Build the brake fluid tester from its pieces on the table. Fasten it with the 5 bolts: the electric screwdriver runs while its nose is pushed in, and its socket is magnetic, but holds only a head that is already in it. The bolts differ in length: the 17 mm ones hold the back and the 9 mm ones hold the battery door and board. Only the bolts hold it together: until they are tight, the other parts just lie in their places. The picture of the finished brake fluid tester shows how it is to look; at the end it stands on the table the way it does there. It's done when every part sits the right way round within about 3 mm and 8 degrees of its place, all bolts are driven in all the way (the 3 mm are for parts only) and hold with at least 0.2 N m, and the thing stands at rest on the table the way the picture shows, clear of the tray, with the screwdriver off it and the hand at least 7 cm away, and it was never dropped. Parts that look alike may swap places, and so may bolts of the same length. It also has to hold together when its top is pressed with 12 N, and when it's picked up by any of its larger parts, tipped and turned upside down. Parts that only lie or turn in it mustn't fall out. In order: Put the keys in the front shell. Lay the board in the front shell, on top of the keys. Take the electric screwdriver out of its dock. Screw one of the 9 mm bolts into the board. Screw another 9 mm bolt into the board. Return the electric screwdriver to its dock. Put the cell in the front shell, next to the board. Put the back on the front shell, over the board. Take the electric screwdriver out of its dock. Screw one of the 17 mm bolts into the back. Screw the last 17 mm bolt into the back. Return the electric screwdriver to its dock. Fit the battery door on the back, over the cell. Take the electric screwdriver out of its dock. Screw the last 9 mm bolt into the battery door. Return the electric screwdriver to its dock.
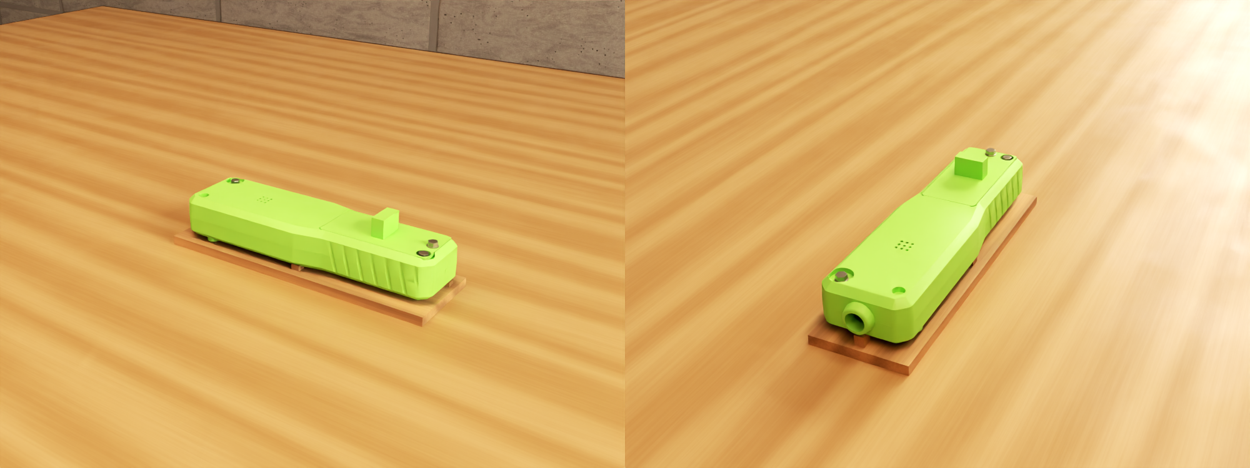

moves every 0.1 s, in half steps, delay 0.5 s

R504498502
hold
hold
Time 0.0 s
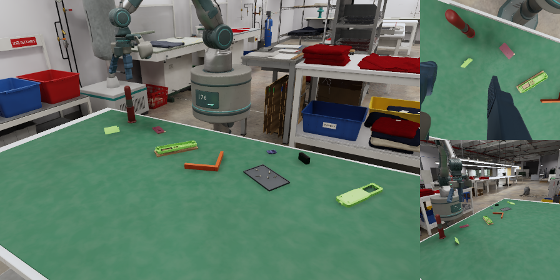C525 R404575585500600500586500449090e466451627

R502496501
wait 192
R504498500500500500460
R518496494500502500460
R535494489500504500460
R557492478498508499463
R576492469497510497500
R590492466497514497500
R598490468497514497500
R603490467497514497500
R605492466497514497500
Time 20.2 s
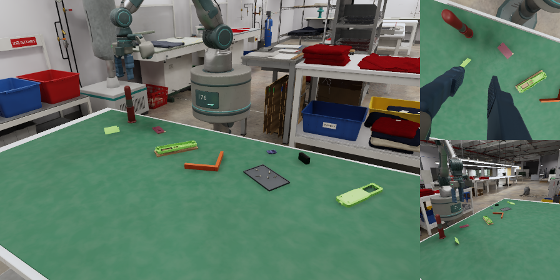C525 R408575583500600500585500447050e469450627

R602492465497514497500
R598494463496514494500
R595494464496514494500
R597492465495514496500
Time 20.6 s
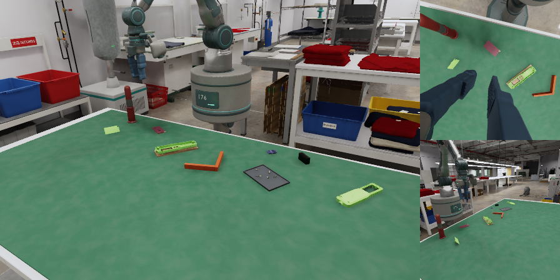C525 R426573576502600498579498439028e479446627

R600490464497514497500
R599490461495516496500
R599492461496516494500
R600494464495514496500
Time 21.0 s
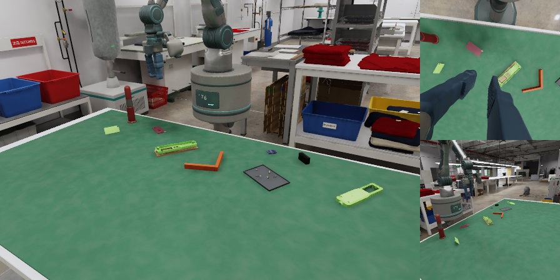C525 R446572569504600496573495431028e487443627

R601494462495514496500
R601494462495514496500
R600492460495514496500
R600490458495514496500
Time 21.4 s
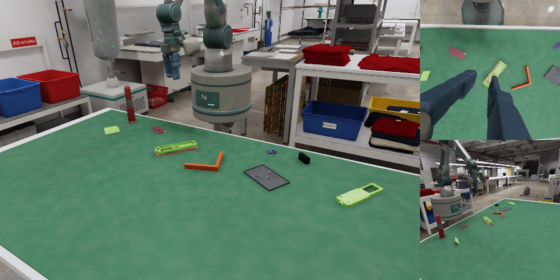C525 R466571561504600494565492424028e495442627

R600488460495514496500
R601488462495514496500
R600490464495514496500
R602492465495514496500
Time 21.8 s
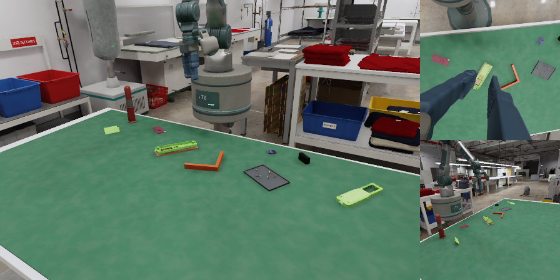C525 R486570553505599491557490418028e502441626

R602492463495514496500
R604492459495514496500
R601490460495514496500
R602490465495514496500
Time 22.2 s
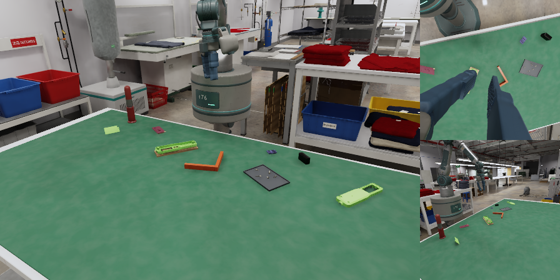C525 R506569545506599488548487413028e508442624

R602488465494514498500
R600486464494514498500
R595488464494514498500
R589490468495512496500
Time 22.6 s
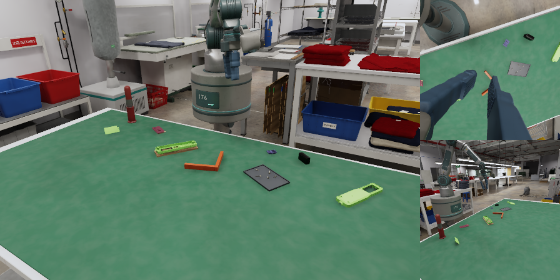C525 R527567537506599485538484409028e515444619

R574492475495510496500
R554494479496508498500
R534496486
R521498491498504499500
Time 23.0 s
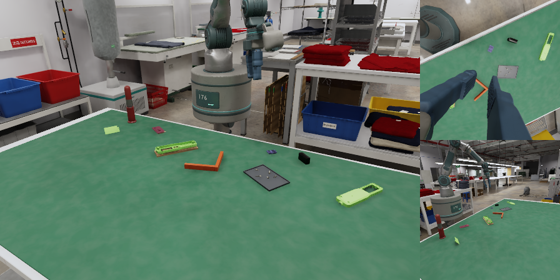C525 R547565529505598481529481406028e523447614

hold
hold
hold
R499496502
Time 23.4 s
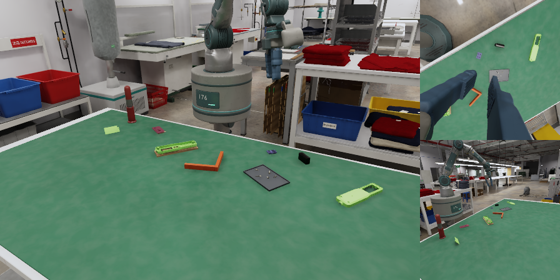C525 R561565523504598479522479405028e528449611

hold
hold
R498498504
R498502504
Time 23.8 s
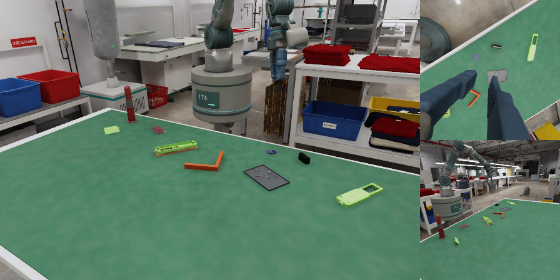C525 R563565522504598478520478405028e529450610

R498510504e502514496
R499520502e501526498
R499532502e501538498
R499538502e501546498
R498548504e501554498
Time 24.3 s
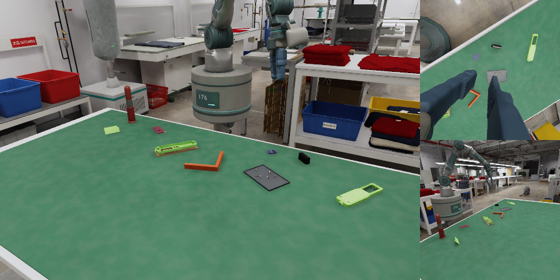C525 R563565522504598478520478405028e529450610

R500554504e501562498
R500562504e500570500
R499568502e499578502
R499572502e498588504
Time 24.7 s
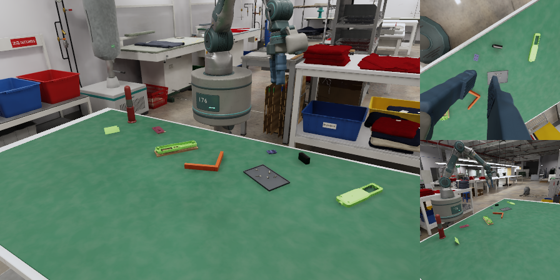C525 R563571522504598478520478405028e529456610

R499574502e496598509
R498576504e494606515
R498576504e491616520
R499574502e489622526
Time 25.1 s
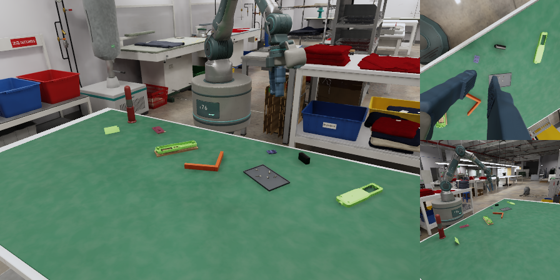C525 R563585522504598478520478405028e530467609

R501572503e487628531
R501568503e484632537
R498562504e482632542
R498554504e479630545
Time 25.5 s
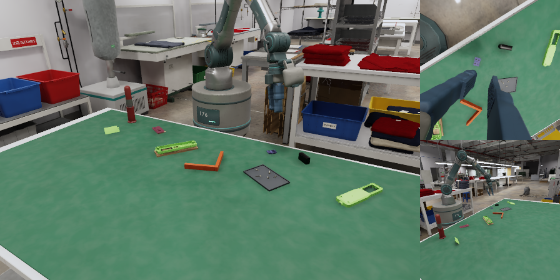C525 R563601522504598478520478405028e531479606

R499546502e477628549
R499538502e479620550
R499528502e479610550
R499518502e480598548
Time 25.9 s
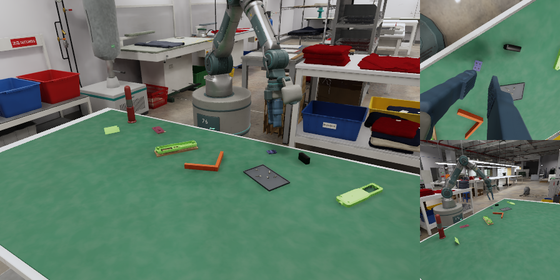C525 R563615522504598478521478405028e532491604

Re481582544
Re484568537
Re488552529
Re491540520
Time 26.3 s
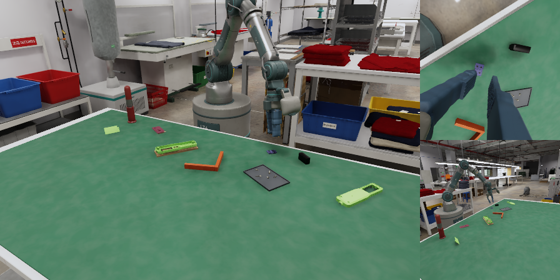C525 R563624522504598478520478405028e531500604

hold
hold
hold
hold
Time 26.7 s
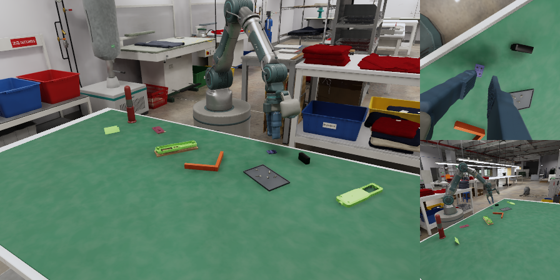C525 R563625522504598478520478405028e530507608

hold
hold
hold
hold
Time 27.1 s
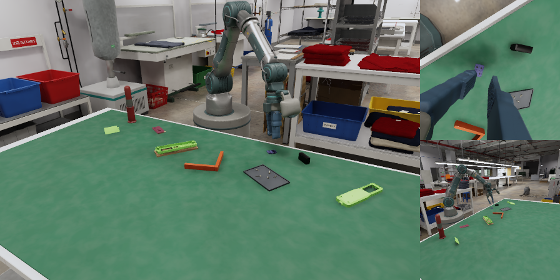C525 R563625522504598478520478405028e529510610

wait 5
R501498503500496500500
R501498503500492500500
R498498504500484500500
R498498504500476500500
R500498504498468499500
R500498504498464499500
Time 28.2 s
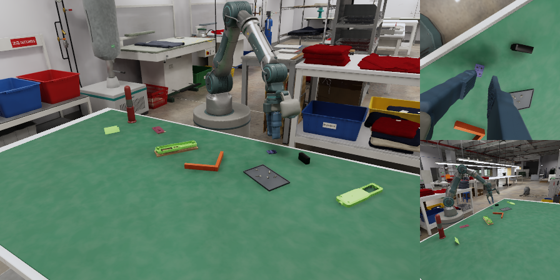C525 R563625522504598478521478405028e529510610

R500496504500460500500
R500496504501460498500
R500498504501460498500
R499498508500460500500
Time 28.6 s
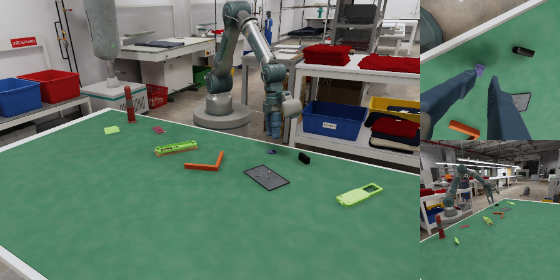C525 R563625523507598479533478408028e528510610

R501498509500460500500
R501496507500460500500
R500498506500460500500
R500496506500460500500
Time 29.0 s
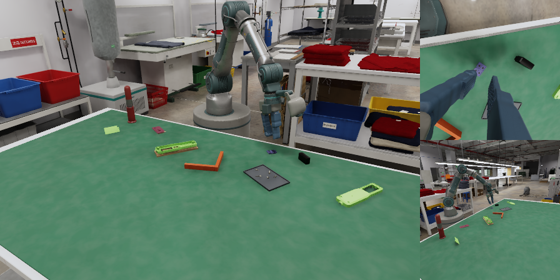C525 R563625523513597482557478421028e527510609

R500496506501460498500
R498496506501460498500
R498498506500460500500
R497498507500460500500
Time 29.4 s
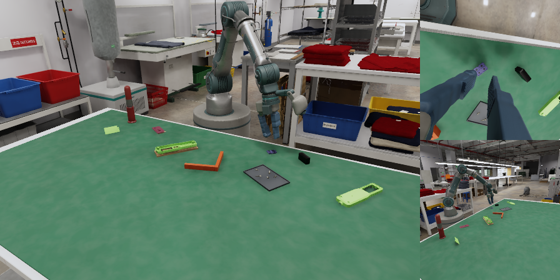C525 R564625524517598486577478440028e526510608

R499498508500462500500
R498498506500462500500
R500498504500460500500
R500498504500460500500
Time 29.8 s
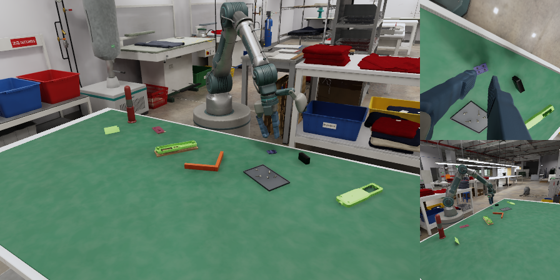C525 R563625525521597492591478464028e525511607

R499496508500460500500
R497496507500460500500
R497496507500460500500
R497498507502460501500
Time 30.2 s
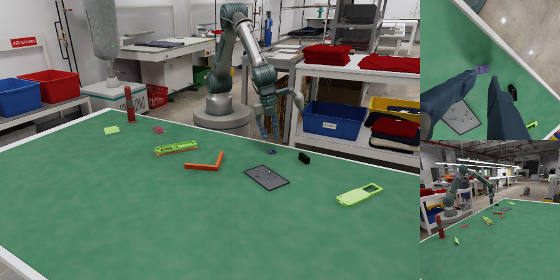C525 R563625526522598498597478491028e525512604

R500498506502460501500
R500498506500460500500
R498498506500460500500
R497498507500462500500
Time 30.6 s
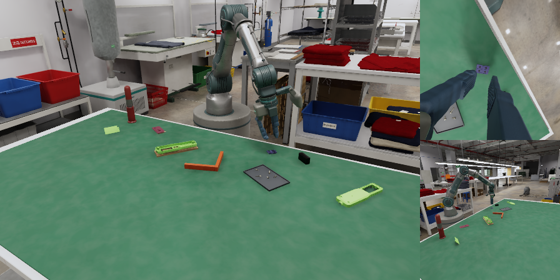C525 R563625527522598504596478519028e525514602

R498500506500462500500
R497498507500460500500
R497496507500460500500
R497496507500460500500
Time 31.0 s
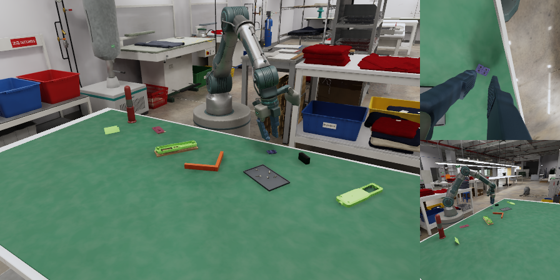C525 R563625527520598510586478545028e526515600

R498498506500460500500
R498498506500460500500
R498498506500460500500
R498496506500460500500
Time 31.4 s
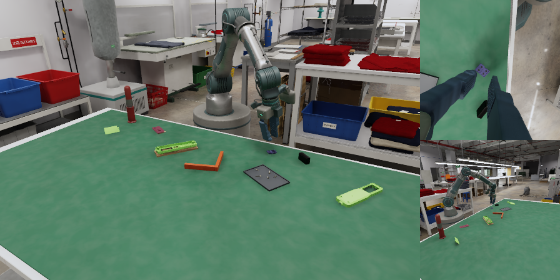C525 R562625528516598515570478568028e527517598

R498496506500460500500
R498496506499462502500
R498496506499462502500
R496498505500460500500
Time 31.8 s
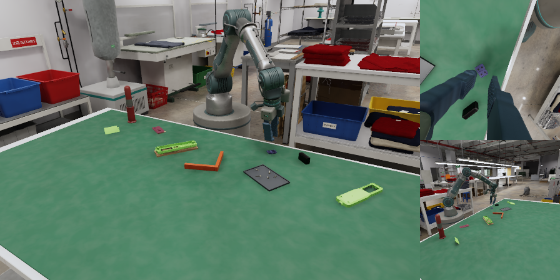C525 R562625529511597519548478585028e528518597

R496498505500460500500
R496498505500462500500
R498496506500466500500
R496498505500472500500
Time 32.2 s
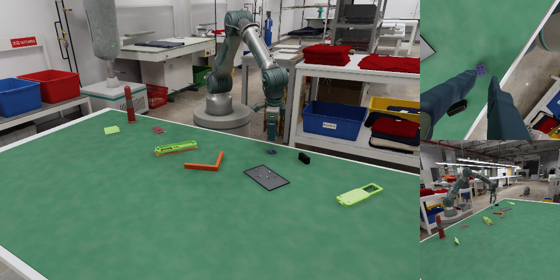C525 R561625530505598521523478595028e530519596

R498496506499478502500
R498496506499486502500
R500496504500492500500
hold
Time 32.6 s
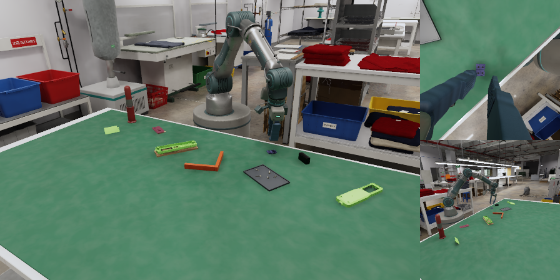C525 R561625530499597522496478597028e532520596

R499498502
hold
hold
hold
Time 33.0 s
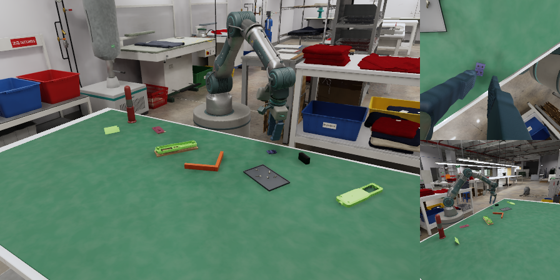C525 R560625531495597522482478596028e532520596

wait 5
R499504502
R501516503
R502534501
R500550500
R499554502
R499546502
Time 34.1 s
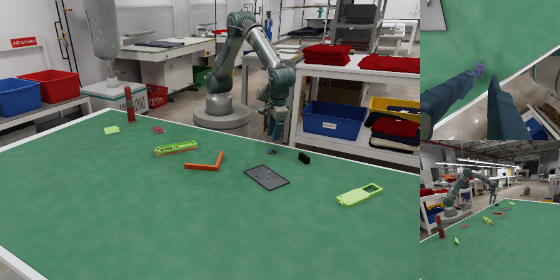C525 R560625531496597522482478596028e532520596

R499530502
R499518502
R498508504
hold
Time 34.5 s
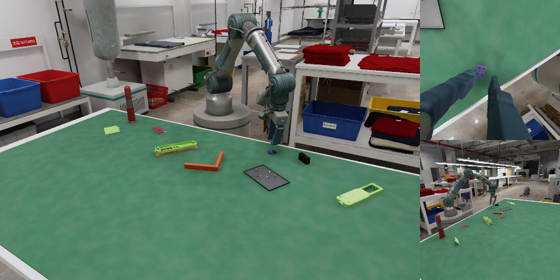C525 R560633530495597522482477596028e534523592

hold
hold
hold
hold
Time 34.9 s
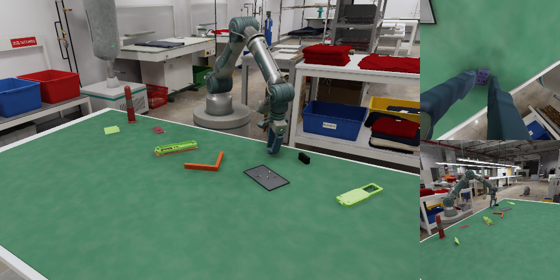C525 R560640530496597522482477596028e534525591

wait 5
R499498502
R500502500
R500508500
R499510502
R497508503
R497504503
hold
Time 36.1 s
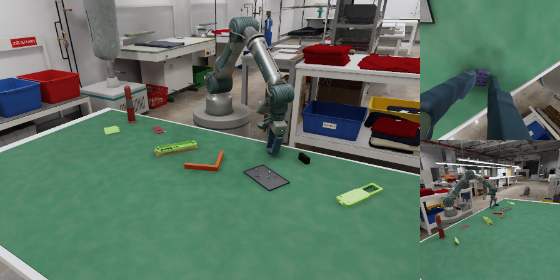C525 R560640530496597522482478596028e534525590

R499500502
R499502502
R499504502
R499496502
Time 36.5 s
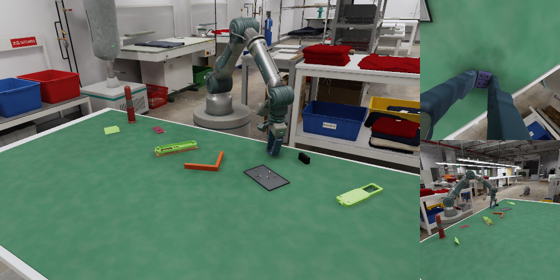C525 R560642530496597522482477596028e535526589

hold
hold
R498498504
hold
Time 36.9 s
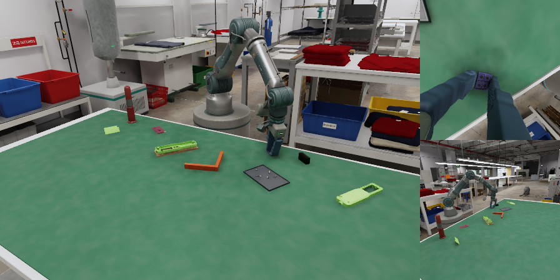C525 R560643530496598522482478596027e535526589

hold
hold
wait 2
R499500502
R500500500499498502493
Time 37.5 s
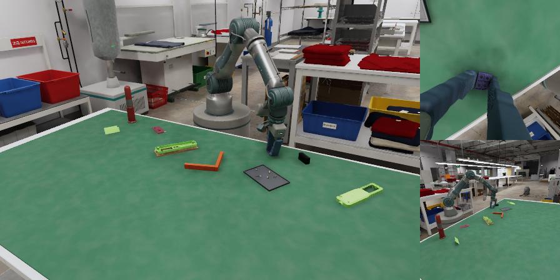C525 R560643530496597522482478596028e535526589

hold
R501500503500500500500
hold
R500494504
R501486503
R499474502
R499462502
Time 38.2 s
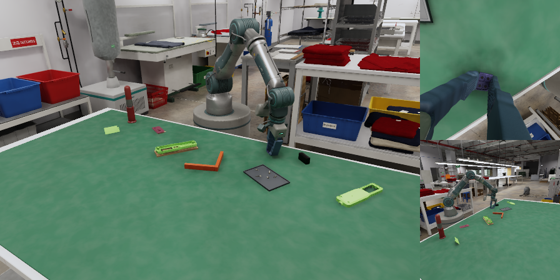C525 R560643530495597522481478596023e535526589

R499460502
R501468503
R499480502
R499488502
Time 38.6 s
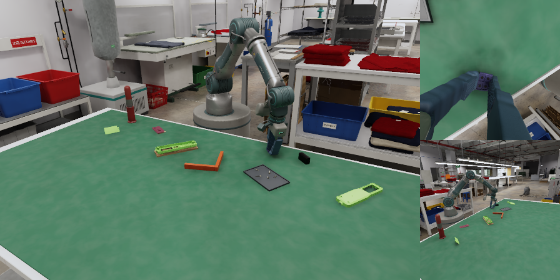C525 R560641530495597522481478596023e535526590

R499494502
hold
hold
hold
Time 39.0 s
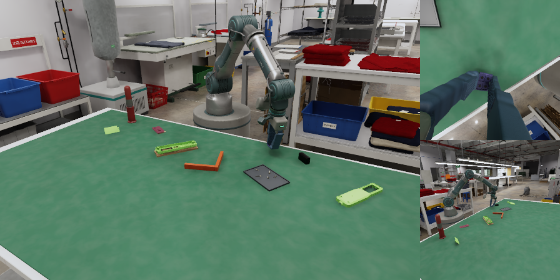C525 R560635530495597522481478596023e534523592

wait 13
R497484503
R495458502498502499500
R479434504498508499500
R452422510500518500500
R425436514500528500500
R407460515500536500500
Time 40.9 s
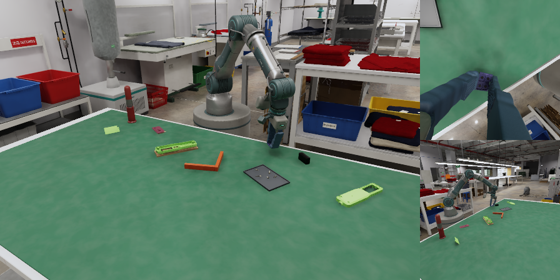C525 R560634530495597522482478596023e534523593

R399484512500540500500
R398494509502540501500
R399496507501540503500
R402496506499540502500
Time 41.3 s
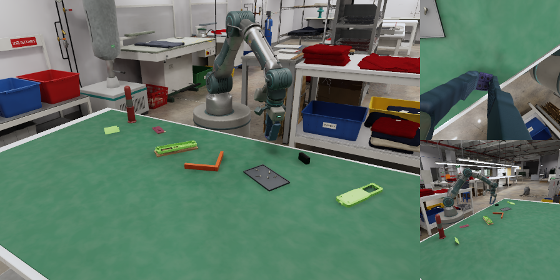C525 R554622531497598522490478597023e527516599

R402494506499540502500
R404496507500540500500
R401500508500540500500
R398500511499538502500
